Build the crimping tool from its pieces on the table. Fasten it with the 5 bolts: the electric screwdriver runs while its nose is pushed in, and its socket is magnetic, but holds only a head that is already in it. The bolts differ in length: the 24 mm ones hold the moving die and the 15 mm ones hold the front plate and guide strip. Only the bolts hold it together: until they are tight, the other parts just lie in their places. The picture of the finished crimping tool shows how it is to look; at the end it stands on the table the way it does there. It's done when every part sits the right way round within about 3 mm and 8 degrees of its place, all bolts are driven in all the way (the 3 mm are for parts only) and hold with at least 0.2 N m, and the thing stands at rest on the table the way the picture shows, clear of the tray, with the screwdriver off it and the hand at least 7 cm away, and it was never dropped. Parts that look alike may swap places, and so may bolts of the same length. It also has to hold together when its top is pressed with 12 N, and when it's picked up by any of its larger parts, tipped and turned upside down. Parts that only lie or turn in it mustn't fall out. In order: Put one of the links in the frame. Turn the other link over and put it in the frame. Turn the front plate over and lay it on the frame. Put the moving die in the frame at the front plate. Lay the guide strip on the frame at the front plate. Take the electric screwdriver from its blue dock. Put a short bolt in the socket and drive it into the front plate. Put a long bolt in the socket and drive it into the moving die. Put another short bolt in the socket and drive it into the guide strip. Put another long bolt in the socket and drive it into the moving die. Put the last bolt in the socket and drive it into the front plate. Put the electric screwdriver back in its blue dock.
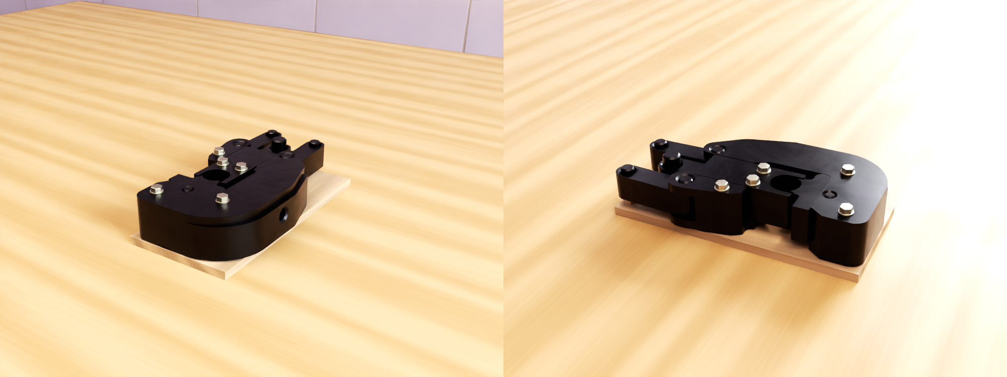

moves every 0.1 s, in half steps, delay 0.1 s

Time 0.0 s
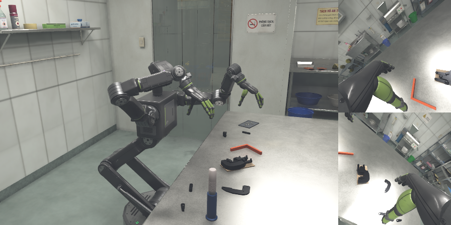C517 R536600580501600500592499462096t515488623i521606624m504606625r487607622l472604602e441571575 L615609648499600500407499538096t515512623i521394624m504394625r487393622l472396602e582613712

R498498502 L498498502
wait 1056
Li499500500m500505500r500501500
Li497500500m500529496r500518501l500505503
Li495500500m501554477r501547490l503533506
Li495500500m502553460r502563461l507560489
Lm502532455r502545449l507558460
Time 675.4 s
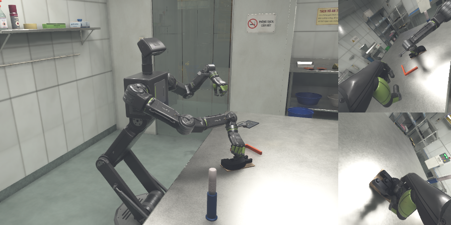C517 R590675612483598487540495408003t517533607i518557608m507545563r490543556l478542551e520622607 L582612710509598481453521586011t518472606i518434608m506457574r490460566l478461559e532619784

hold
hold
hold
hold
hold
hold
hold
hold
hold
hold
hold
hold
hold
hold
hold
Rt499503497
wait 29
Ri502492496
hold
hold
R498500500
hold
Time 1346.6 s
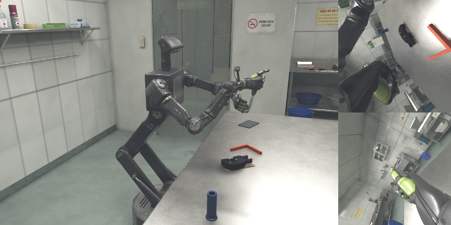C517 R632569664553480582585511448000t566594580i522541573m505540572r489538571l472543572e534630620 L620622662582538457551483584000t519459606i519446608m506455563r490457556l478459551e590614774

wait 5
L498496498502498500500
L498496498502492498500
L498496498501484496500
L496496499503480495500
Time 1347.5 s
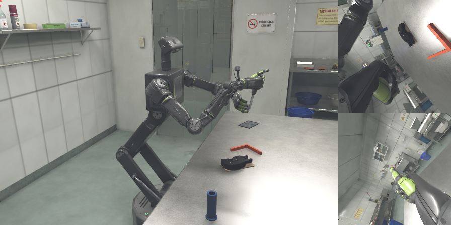C517 R632569664553480582585511448000t566594580i522541573m505540572r489538571l472543572e534630620 L620622662585537463546481587000t519459606i519446608m506455563r490457556l478459551e590616772

L496496499503478495500
L498496498501478494500
L496498499501478494500
L496498499503480493500
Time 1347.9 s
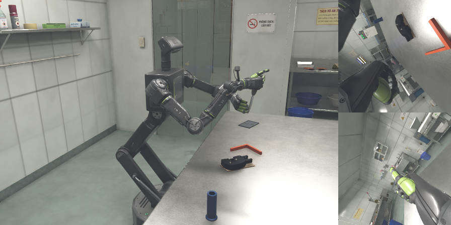C517 R632568664553480582585511448000t566594580i522541573m505540572r489538571l472543572e534630620 L620622662591535476533479592000t519459606i519446608m506455563r490457556l478459551e589618767

L498498498503480495500
L498498498503480495500
L498500500503480495500
L496500501501486496500
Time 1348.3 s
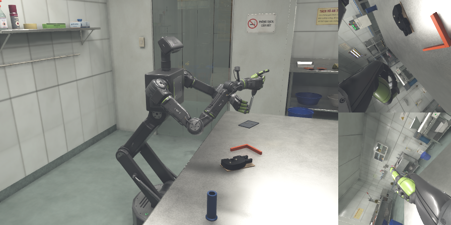C517 R632569664553480582585511448000t566594580i522541573m505540572r489538571l472543572e534630620 L620621662594532490518476595000t519459606i519446608m506455563r490457556l478459551e589621760

L496500501
hold
hold
hold
hold
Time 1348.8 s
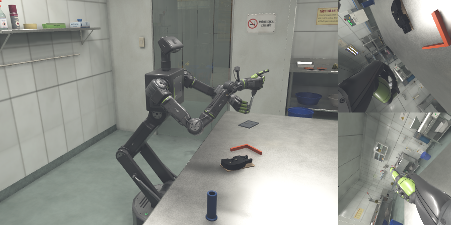C517 R632569664553479582585511448000t566594580i522541573m505540572r489538571l472543572e534630620 L620621662595530494513476596000t519459606i519446608m506455563r490457556l478459551e588621758

L498500500t501493497i502509494
Lt500499499i500502499
Lt500502500i500498500
Lt500504500i500496500
Lt500507501i500493499m500500502r500501501l500501501
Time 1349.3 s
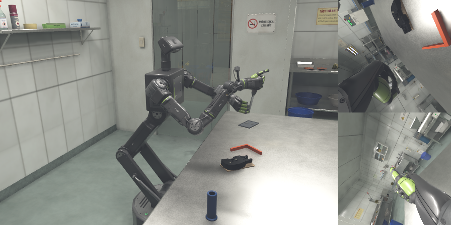C517 R632568664553479582585511448000t566594580i522541573m505540572r489538571l472543572e534630620 L620622662595531494513476596000t518460606i519446608m506455563r490457556l478459551e588622758

Li499495500m500501506r500500503l501502503
Lr500502506l501502505
Lt499501500m500500506r500501503l500500504
Lm500500506r500503504l500500503
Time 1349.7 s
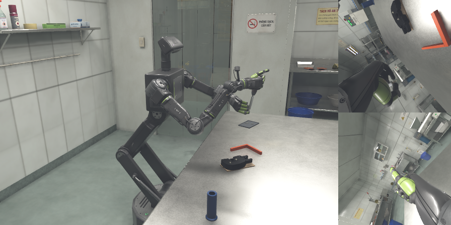C517 R632569664553480582585511448000t566594580i522541573m505540572r489538571l472543572e534630620 L620622662595530494513476596004t518467607i518440608m506456568r490458560l479461555e588622758

Lr500501505
L494496501l500500502
L484494502r500500502
L472494504m500500501r500500501l501500502
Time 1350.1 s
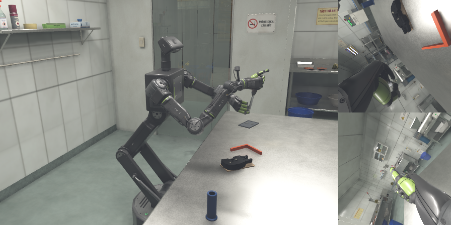C517 R632569664553480582585511448000t566594580i522541573m505540572r489538571l472543572e534630620 L620622662595530494513476596004t517467607i518440608m506457573r490460565l478460557e588621758

L462492504l501500501
L458492505l501500501
L460494505
L470496505l500501501
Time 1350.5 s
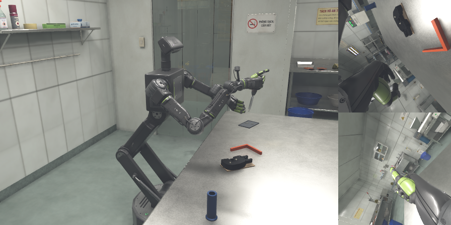C517 R632569664553480582585511448000t566594580i522541573m505540572r489538571l472543572e534630620 L612620663595530494514476596003t517466607i518440608m506457574r490460566l479460559e587623756

L484498503
L494498501
hold
hold
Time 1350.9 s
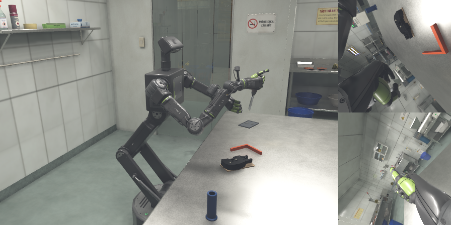C517 R632569664553480582585511448000t566594580i522541573m505540572r489538571l472543572e534630620 L609620663595530494513476596003t517466607i518440608m506457574r490460566l479461560e587623755

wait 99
L500500510500500502500
L506506525500498508500
L515514548497494515500
L526524570497490523500
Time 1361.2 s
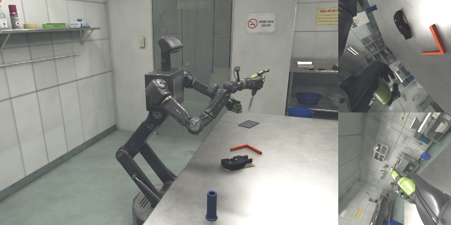C517 R632569663553480582585511448000t566594580i522541573m505540572r489538571l472543572e534630620 L610622667594534495513477596003t517466607i518440608m506457574r490460566l479461560e587624761

L533532585496490528500
L535536593496490530500
L533538593494488530500
L533538591495488532500
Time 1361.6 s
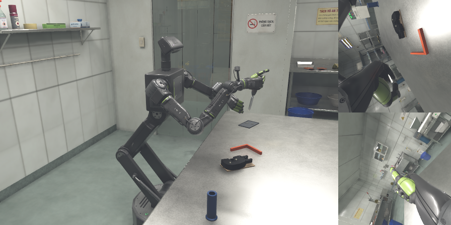C517 R632569664553480582585511448000t566594580i522541573m505540572r489538571l472543572e534630620 L617630685585553501510482598003t517466607i518440608m506457574r490460566l479461560e583624780

L534538589497488531500
L537534590497488531500
L537534590497488531500
L537534592496488530500
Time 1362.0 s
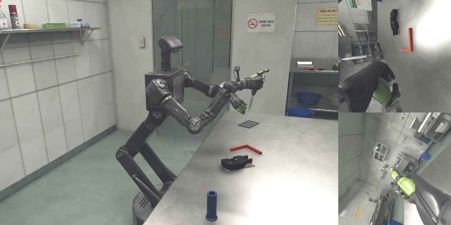C517 R632569664553480582585511448000t566594580i522541573m505540572r489538571l472543572e534630620 L624639705570571505505487599003t517466607i518440608m506457574r490460566l479461560e577619798

L535534595496488530500
L535536595495488532500
L535534593495490532500
L535534595497490531500
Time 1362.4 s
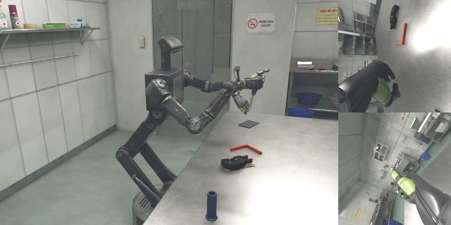C517 R632569664553480582585511448000t566594580i522541573m505540572r489538571l472543572e534630620 L630647723553584508500491600003t517466607i518440608m506457574r490460566l479461560e571614808

L533534593497488531500
L533536591497488531500
L535538591496488530500
L535540593496488530500
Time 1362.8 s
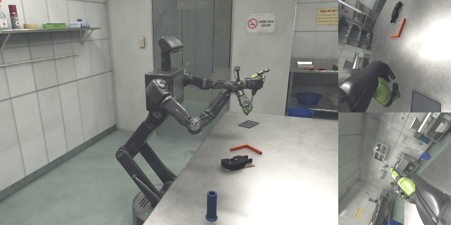C517 R632569664553480582585511448000t566594580i522541573m505540572r489538571l472543572e534630620 L638656746529595508493494600003t517466607i518440608m506457574r490460566l479461560e568610814

L535538593496490530500
L534534589496490530500
L529528575497490525500
L521520557498492519500
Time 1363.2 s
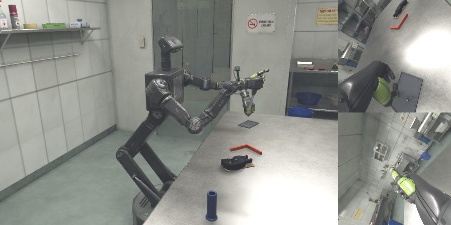C517 R632569664553480582585511448000t566594580i522541573m505540572r489538571l472543572e534630620 L645664764509599506487495599003t517466607i518440608m506457574r490460566l479461560e570612811

R492502493498502500500 L512510534501496512500
R484514483496506501500 L503502514
R477528468494512501500
R468540456492518500500
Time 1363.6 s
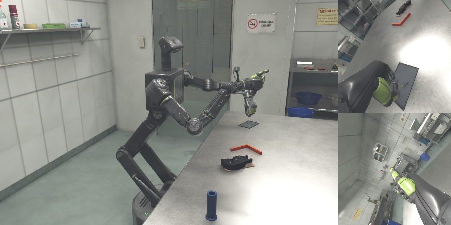C517 R631571662556481581583510445000t566594580i522541573m505540572r489538571l472543572e530633619 L648667772498600505484495599003t517466607i518440608m506457574r490460566l479461560e574613806

R462548449491522498500e445542492
R459554444489524498500
R458556442489524498500
R456558440490524500500
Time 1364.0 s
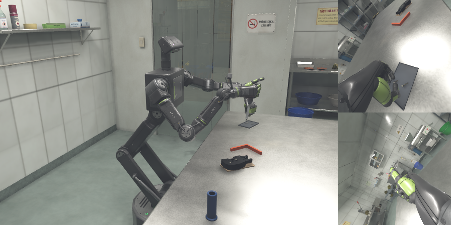C517 R623583650569486571572505431000t566594580i522541573m505540572r489538571l472543572e517643618 L648667772499600506484494599003t517466607i518440608m506457574r490460566l479461560e574612806

R454556441490524500500
R456552440489524498500 L498496500
R456552442489524498500
R456554442488524501500e434532517
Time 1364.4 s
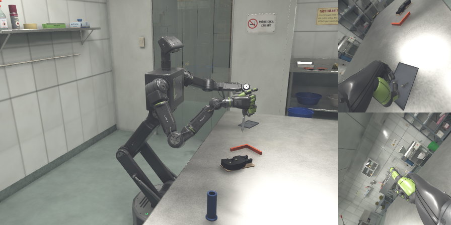C517 R615595636580490559559499419000t566594580i522541573m505540572r489538571l472543572e502652620 L648667772499600506484494599003t517466607i518440608m506457574r490460566l479461560e575612806

R457558444488524501500e435530523
R459558446489524498500e437528528
R465558453491522498500
R476550466494514499500
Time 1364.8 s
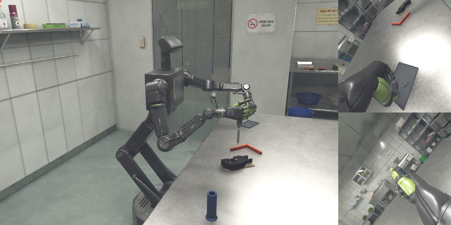C517 R606608624590494544543491410000t566594580i522541573m505540572r489538571l472543572e488658626 L648667772499600506484494599003t517466607i518440608m506457574r490460566l479461560e575612805

R487540480498508500500
R494524491
R497512497
R498506498
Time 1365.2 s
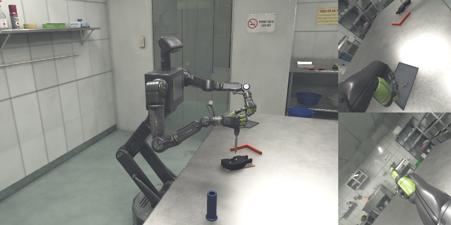C517 R604616620592494539539490408000t566594580i522541573m505540572r489538571l472543572e484659629 L648667772499600506484494599003t517466607i518440608m506457574r490460566l479461560e575613805

R498504498
hold
hold
hold
